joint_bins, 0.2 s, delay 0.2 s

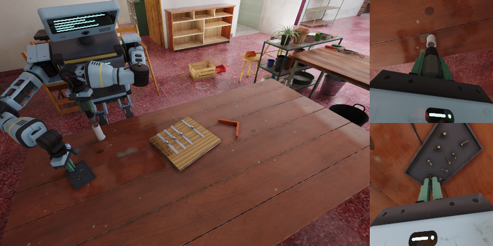R joints 96 41 -83 88 -105 83 -30, 548 -244 25, 0 0 -100, 97 -23 0, 7. L joints 115 -3 -79 101 89 -101 79, 356 -95 215, 0 0 -100, -41 -91 0, 34. Torso joints 401. Base. Camera 1260 88 766, -70 29 -66, 40 91 -3

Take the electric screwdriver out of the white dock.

127 127 128 127 127 127 128 20 136 131 140 124 138 120 125 0 128 128 128 128
